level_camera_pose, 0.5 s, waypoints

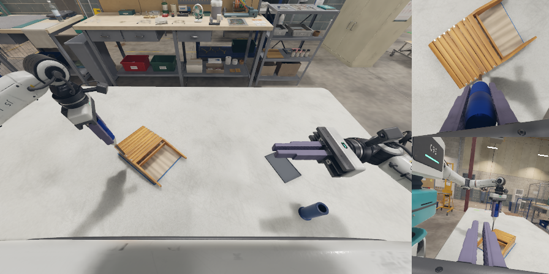R 193 306 194, -100 0 0, 0 0 100, 10. L -376 418 326, 0 100 0, 49 0 -87, 37. Base. Head 0 52. Camera 611, 0 79 62, 100 0 0
R548577299400500500500500600010 L406604331500600500549500413037 B500500500 E500500

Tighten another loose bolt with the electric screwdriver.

L407591328500600500549500413000 E500501
